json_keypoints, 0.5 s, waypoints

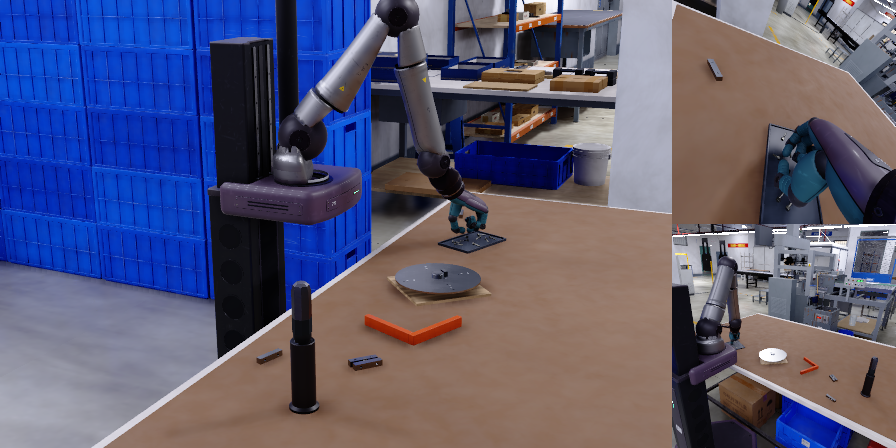R 387 240 15, -7 7 -99, 67 74 0, 0, tips 17 37 106, 18 57 108, 6 44 75, -10 40 66, -21 39 59. Base. Camera 1031 -1799 682, -42 86 -29, 90 44 -1
{"arm": {"points": [396.4, 232.2, 134.2, 380.8, 232.8, 14.8, 394.2, 247.7, 14.8], "thumb": [17.5, 36.7, 106.0], "index": [18.4, 57.5, 108.1], "middle": [5.8, 43.5, 74.5], "ring": [-10.0, 39.7, 66.0], "little": [-21.1, 39.5, 59.2]}, "base": [0.0, 0.0, 0.000]}

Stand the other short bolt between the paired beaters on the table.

{"arm": {"points": [396.4, 242.1, 120.8, 380.4, 243.9, 1.5, 395.1, 257.5, 1.4], "thumb": [17.4, 35.8, 106.4], "index": [18.3, 57.0, 108.0], "middle": [5.7, 43.6, 74.7], "ring": [-10.1, 39.8, 65.7], "little": [-21.0, 39.5, 59.6]}, "base": [0.1, 0.1, 0.000]}
